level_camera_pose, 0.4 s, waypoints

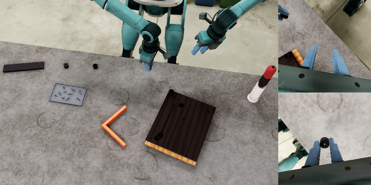R 50 1001 784, 0 100 0, -41 0 -91, 22. L 257 918 800, -31 95 9, 89 26 38, 35. Base. Camera 1830, 0 84 54, 100 0 0
R512750446500600500459500409022 L564729450469595509589526538035 B500500500

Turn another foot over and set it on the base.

R517746446512599507505506400009 L554724448435576506559545567035
